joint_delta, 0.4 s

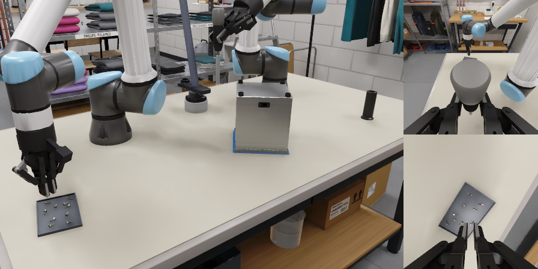R joints -56 9 121 130 90 103, 432 -727 92, -1 1 -100, 36 -93 -1, 10. L joints 37 12 96 149 49 -37, 411 -207 381, 0 -82 -57, -100 0 0, 29. Camera 1220 -866 521, -74 54 -39, 59 81 0

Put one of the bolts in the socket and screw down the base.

R506498515517498674500 L500500500500500500490
